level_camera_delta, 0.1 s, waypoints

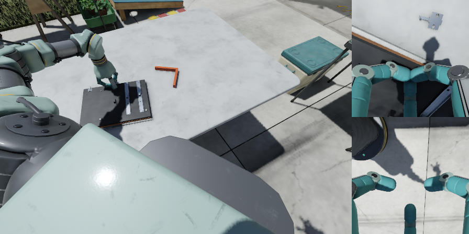R 479 344 71, 0 100 0, 100 0 -7, 43, tips 0 -30 133, 26 15 133, -25 14 133. L -324 590 542, 0 100 -1, 35 1 94, 0, tips 0 8 131, 8 -3 132, -7 -4 132. Base. Head 30 59. Camera 1373, 0 85 52, 100 0 0

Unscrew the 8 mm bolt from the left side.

R500500500500500500501t500500500i500500500m500500500 L500501500500407502499t500497499i497502498m503502499 E499500
